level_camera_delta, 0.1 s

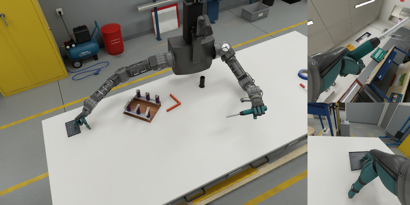R -640 1323 1065, 2 92 -38, -99 7 11, 72, tips 15 -12 123, 16 105 123, 6 44 74, -10 40 66. L 525 1084 866, 10 48 -87, 33 81 48, 0, tips 36 -63 103, 20 -36 70, 5 -34 70, -9 -32 64. Base. Camera 1340, -6 71 70, 100 8 0

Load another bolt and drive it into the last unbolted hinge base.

R499500497500500500501t500500500i500500500m500500500r500500500 L500499500501500500500t499498499i501491487m500489489r499491490 B500500500
